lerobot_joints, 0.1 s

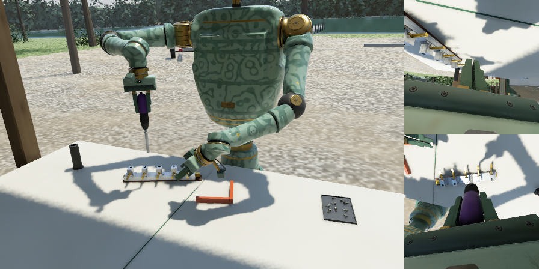R joints 89 54 -91 117 119 -105 66, 406 -234 313, 0 1 -100, 49 -87 -1, 32. L joints 44 10 -64 62 98 -57 128, 465 -65 99, 2 -72 -69, 100 -3 6, 3. Torso joints 433. Base. Camera 1300 437 618, -84 -41 -35, -42 91 -4
{"right_j1.pos": 89.2, "right_j2.pos": 54.1, "right_j3.pos": -91.1, "right_j4.pos": 116.8, "right_j5.pos": 119.0, "right_j6.pos": -104.8, "right_j7.pos": 66.3, "right_grip.pos": 30, "left_j1.pos": 43.9, "left_j2.pos": 10.1, "left_j3.pos": -64.3, "left_j4.pos": 61.7, "left_j5.pos": 97.6, "left_j6.pos": -56.7, "left_j7.pos": 127.5, "left_grip.pos": 3, "t1.pos": 432.7, "forward.pos": 0.0, "left.pos": 0.0, "turn_left.pos": 0.0}

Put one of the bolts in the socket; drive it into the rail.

{"right_j1.pos": 89.4, "right_j2.pos": 54.1, "right_j3.pos": -91.1, "right_j4.pos": 117.0, "right_j5.pos": 119.2, "right_j6.pos": -104.9, "right_j7.pos": 66.6, "right_grip.pos": 0, "left_j1.pos": 43.9, "left_j2.pos": 5.2, "left_j3.pos": -62.2, "left_j4.pos": 54.9, "left_j5.pos": 101.1, "left_j6.pos": -56.5, "left_j7.pos": 123.6, "left_grip.pos": 0, "t1.pos": 432.8, "forward.pos": 0.0, "left.pos": 0.0, "turn_left.pos": 0.0}
